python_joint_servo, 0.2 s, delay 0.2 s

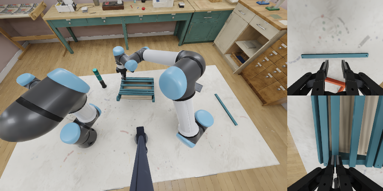R joints 37 31 82 114 90 135, 522 97 129, 0 1 -100, -99 14 0, 3. L joints -58 -17 139 121 90 -32, 338 609 125, 0 0 -100, -44 90 0, 34. Camera -94 -7 847, 49 -6 -87, -11 -99 0
right.servo_j([0.645, 0.546, 1.438, 1.986, 1.569, 2.359])
right.gripper.move(0.003)
left.servo_j([-1.009, -0.303, 2.420, 2.120, 1.567, -0.558])
left.gripper.move(0.034)

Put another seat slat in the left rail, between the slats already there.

right.servo_j([0.646, 0.542, 1.429, 1.972, 1.569, 2.359])
right.gripper.move(0.007)
left.servo_j([-1.007, -0.301, 2.420, 2.122, 1.567, -0.574])
left.gripper.move(0.035)
